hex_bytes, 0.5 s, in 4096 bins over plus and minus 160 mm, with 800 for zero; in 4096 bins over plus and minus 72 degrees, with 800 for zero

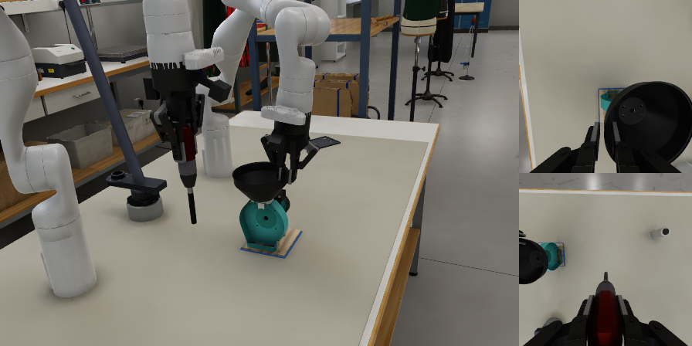R -146 254 736, 0 100 1, -40 1 -92, 30. L 38 391 910, -13 99 6, -90 -14 41, 16. Camera 605, -2 39 92, 100 6 0

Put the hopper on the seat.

800800800800800800FFB7FF81078B800800800D00
